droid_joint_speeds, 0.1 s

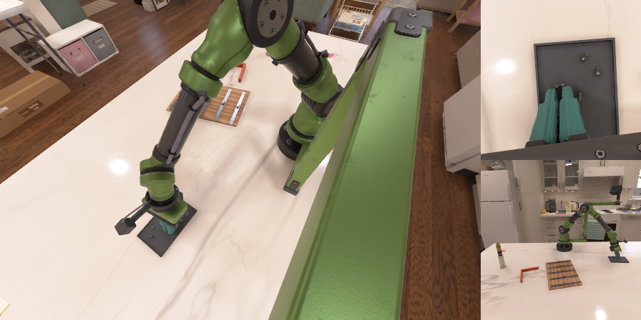R joints -52 41 10 97 2 29 132, 223 467 20, -1 35 -94, 100 3 0, 6. Camera 12 442 530, 24 -44 -87, -88 -48 0

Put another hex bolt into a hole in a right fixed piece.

[-0.02, -0.05, -0.01, -0.02, -0.01, 0.07, 0.00, 0.96]
